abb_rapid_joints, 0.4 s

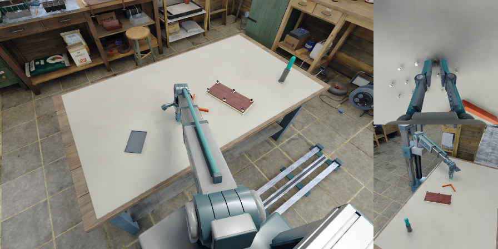R joints 22 76 103 103 7 -76 -102, 657 -213 20, 2 11 -99, 98 -19 0, 15. Torso joints 680. Base. Camera 18 130 902, 51 -33 -79, -54 -84 0
MoveAbsJ [21.6,75.8,102.9,102.9,6.6,-76.3,-102.4], vmax, fine, tool0;
g_MoveTo 15.2;
Set_torso [680.0];
Set_base [0.0,0.0,0.0];

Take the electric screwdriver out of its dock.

MoveAbsJ [21.6,76.2,102.3,102.3,6.6,-76.7,-102.4], vmax, fine, tool0;
g_MoveTo 15.0;
Set_base [0.0,0.1,0.0];
